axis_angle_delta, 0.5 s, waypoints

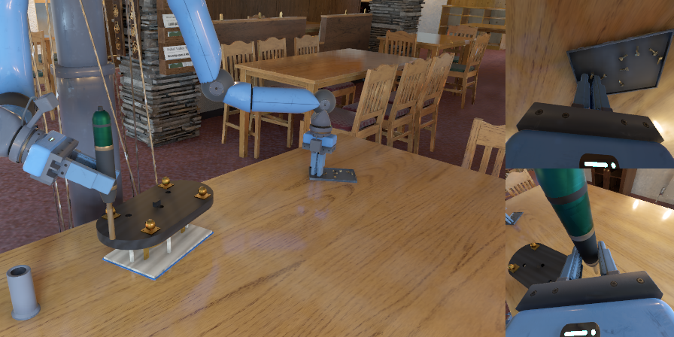R 575 -178 249, 49 75 -45, 85 -52 6, 31. L 332 564 16, 1 -1 -100, 89 46 1, 9. Base. Camera 1291 -403 573, -74 55 -38, 58 81 3

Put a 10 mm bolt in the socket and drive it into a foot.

right position: 0.0 0.0 0.1; rotation: 0.65 -0.76 0.02 0.1; gripper: 0.0
left position: -0.1 0.0 -0.1; rotation: 0.02 -0.22 -0.98 0.1; gripper: 0.0
base: 0.0 0.0 0.0
